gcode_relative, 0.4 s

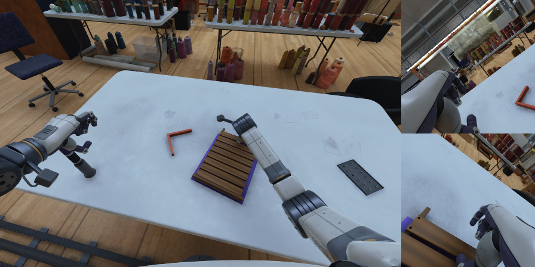R 653 -228 47, 6 -3 -100, 86 -50 7, 39, tips 15 10 115, 15 84 115, 6 44 74, -10 40 66, -21 39 60. L 469 300 301, 54 -20 -82, -77 28 -57, 27, tips 16 -18 106, 16 -76 107, 6 -43 75, -10 -40 66, -21 -39 59. Base. Head -3 49. Camera 128 -4 685, 65 -3 -76, -5 -100 0

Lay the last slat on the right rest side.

T1 G91 G1 X-14.1 Y-40.7 Z27.6 A1.0 B1.6 C0.0 S19.9
T1 M100 (thumb) 1.2 13.4 -1.0
T1 M100 (index) 1.2 -12.1 0.2
T1 M100 (middle) 0.0 0.0 -2.3
T1 M100 (ring) 0.0 -0.5 -2.9
T1 M100 (little) 0.7 0.3 -3.4
